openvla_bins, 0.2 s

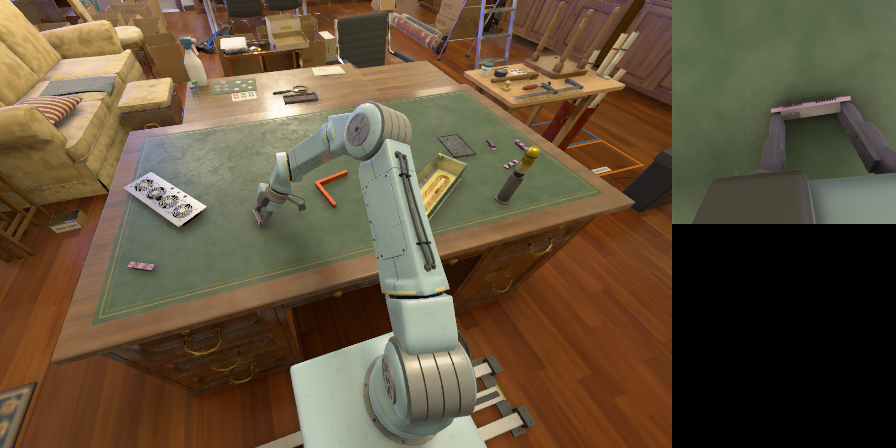R -223 -12 841, -48 75 46, -48 -66 58, 51. Base. Camera 1412, 0 -65 -76

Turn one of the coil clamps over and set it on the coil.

127 127 126 142 148 111 147 128 128 128
